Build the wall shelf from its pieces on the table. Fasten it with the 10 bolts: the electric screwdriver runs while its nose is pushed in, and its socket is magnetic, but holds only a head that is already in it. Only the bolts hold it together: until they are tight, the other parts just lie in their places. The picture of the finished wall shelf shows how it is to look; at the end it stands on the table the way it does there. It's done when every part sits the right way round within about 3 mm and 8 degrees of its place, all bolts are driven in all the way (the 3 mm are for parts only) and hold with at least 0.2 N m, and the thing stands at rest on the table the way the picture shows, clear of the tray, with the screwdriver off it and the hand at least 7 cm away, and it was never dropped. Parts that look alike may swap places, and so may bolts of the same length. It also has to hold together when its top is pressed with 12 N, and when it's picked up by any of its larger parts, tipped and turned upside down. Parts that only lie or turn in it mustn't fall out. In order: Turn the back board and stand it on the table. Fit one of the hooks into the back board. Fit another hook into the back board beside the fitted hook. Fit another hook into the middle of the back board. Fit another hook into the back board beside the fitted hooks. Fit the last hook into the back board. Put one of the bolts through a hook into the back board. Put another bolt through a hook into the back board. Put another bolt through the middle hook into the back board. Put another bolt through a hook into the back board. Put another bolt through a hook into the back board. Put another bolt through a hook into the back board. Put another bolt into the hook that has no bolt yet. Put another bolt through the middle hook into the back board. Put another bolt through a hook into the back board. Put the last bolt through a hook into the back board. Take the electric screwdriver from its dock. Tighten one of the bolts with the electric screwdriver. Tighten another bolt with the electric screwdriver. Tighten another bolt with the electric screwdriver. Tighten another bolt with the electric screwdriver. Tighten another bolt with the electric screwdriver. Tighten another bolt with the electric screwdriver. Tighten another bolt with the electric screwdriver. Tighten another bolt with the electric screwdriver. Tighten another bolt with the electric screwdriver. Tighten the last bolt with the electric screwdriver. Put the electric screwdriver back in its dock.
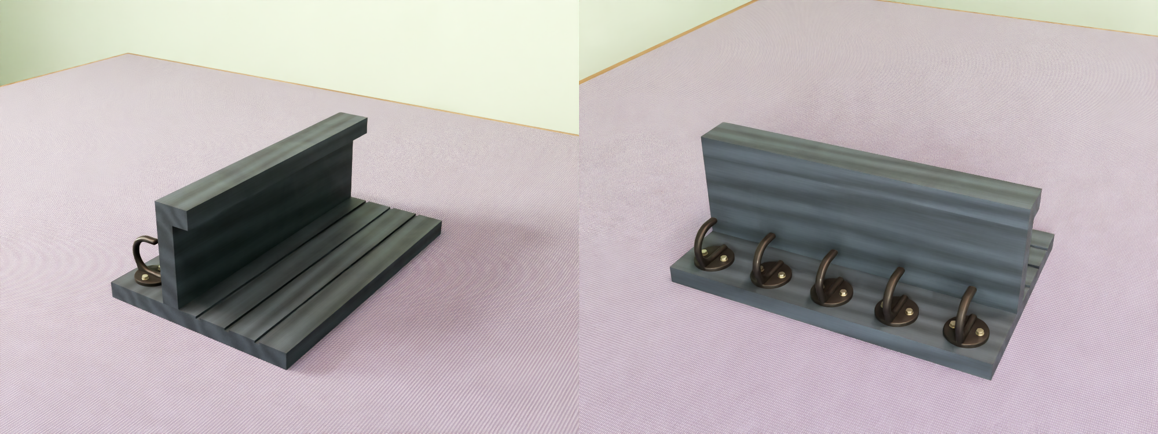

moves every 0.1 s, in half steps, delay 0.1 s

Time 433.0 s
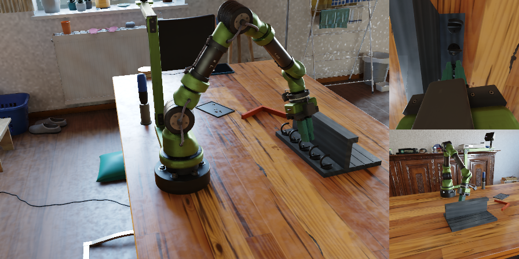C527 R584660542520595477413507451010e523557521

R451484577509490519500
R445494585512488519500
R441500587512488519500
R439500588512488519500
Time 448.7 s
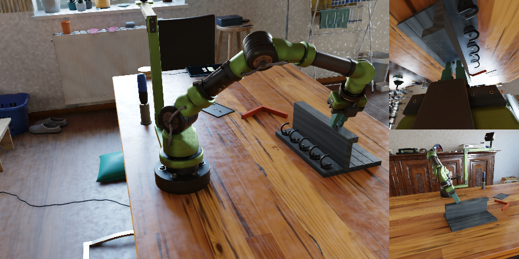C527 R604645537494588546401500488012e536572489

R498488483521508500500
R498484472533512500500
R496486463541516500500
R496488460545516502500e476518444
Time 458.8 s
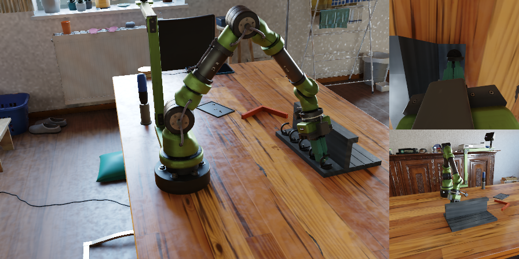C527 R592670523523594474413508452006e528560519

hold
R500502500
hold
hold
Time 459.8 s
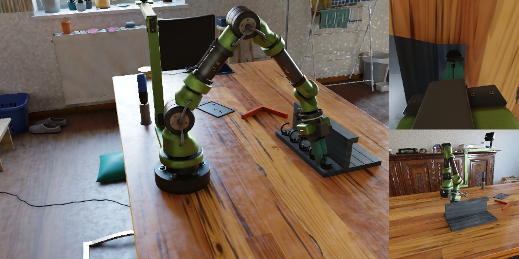C527 R592671523523594474413508452006e529560520

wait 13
R500500500500500500514
R500500500500500500504
hold
hold
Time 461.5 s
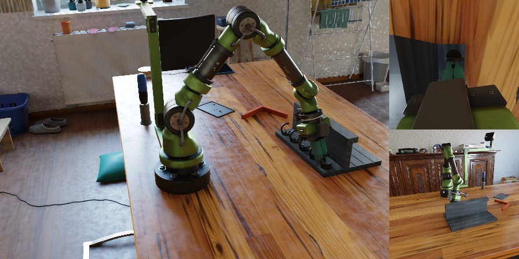C527 R592671523523594474413508452013e529560520

R500500500
hold
hold
hold
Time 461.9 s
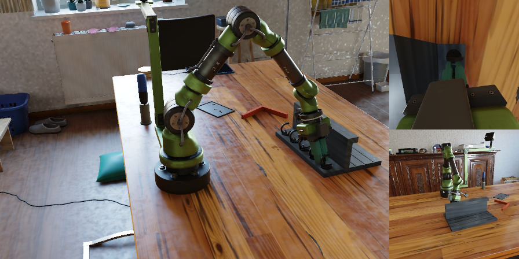C527 R592671523523594474413508452010e529560520

hold
hold
hold
hold
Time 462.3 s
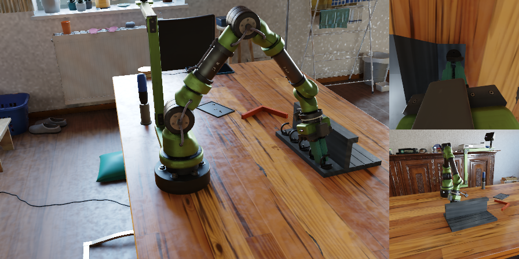C527 R592671523523594474413508452010e529560520

hold
hold
hold
hold
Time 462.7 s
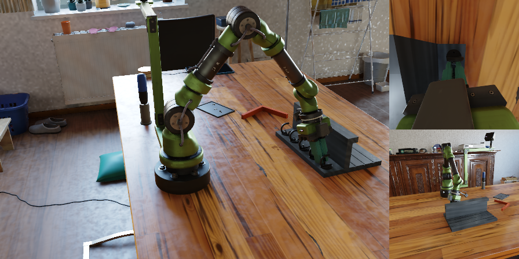C527 R592671523523594474413508452010e529560520

hold
hold
hold
hold
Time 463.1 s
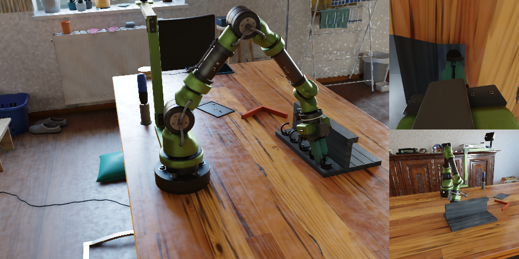C527 R592671523523594474413508452010e529560520

hold
hold
hold
hold
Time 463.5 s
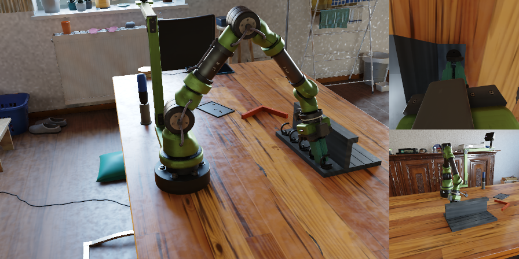C527 R592671523523594474413508452010e529560520

hold
hold
hold
hold
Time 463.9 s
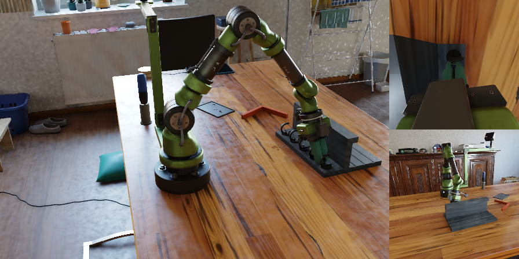C527 R592671523523594474413508452010e529560520

hold
hold
hold
hold
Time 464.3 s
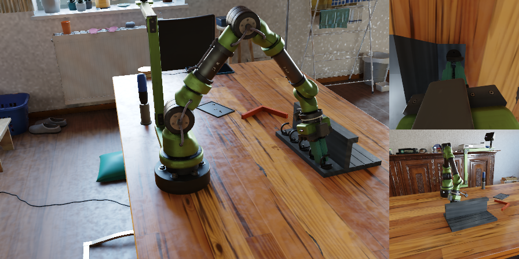C527 R592671523523594474413508452010e529560520

hold
hold
hold
hold
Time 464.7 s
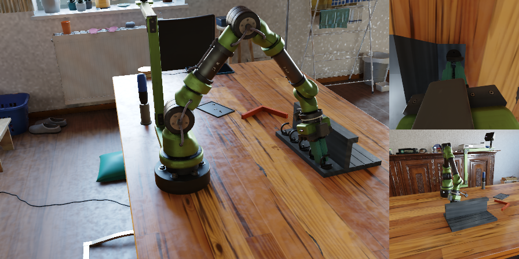C527 R592671523523594474413508452010e529560520

hold
hold
hold
hold
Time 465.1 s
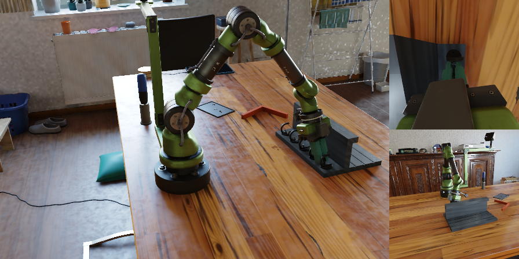C527 R592671523523594474413508452010e529560520

hold
hold
hold
hold
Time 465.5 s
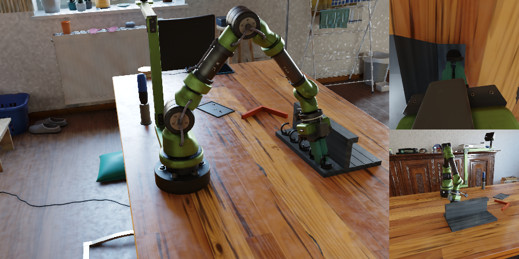C527 R592671523523594474413508452010e529560520

hold
hold
hold
hold
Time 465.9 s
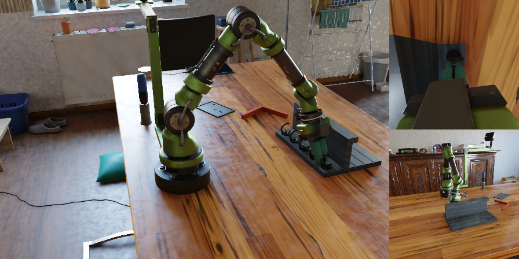C527 R592671523523594474413508452010e529560520

hold
hold
hold
hold
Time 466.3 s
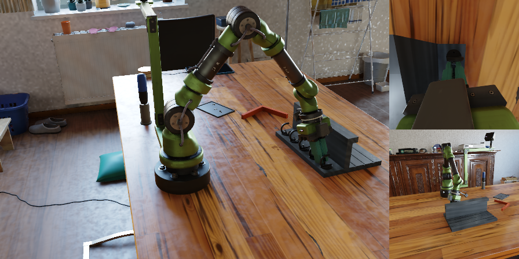C527 R592671523523594474413508452010e529560520

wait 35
R500498500
R499492501
R496480504
R494468505
